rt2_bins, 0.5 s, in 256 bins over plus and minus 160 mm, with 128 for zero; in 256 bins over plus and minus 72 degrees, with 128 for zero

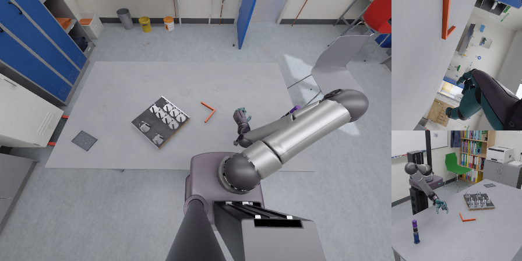R 449 -150 141, 67 -66 -34, 71 71 1, 42, tips 15 7 124, 15 86 126, 6 43 74, -10 41 66, -21 39 60. Base. Camera 2 153 849, 41 1 -91, 1 -100 0

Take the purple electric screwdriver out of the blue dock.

0 118 43 132 116 117 113 142 128 128 128 128 128 128 128 128 128 128 128 128 128 128 128 128 128 128
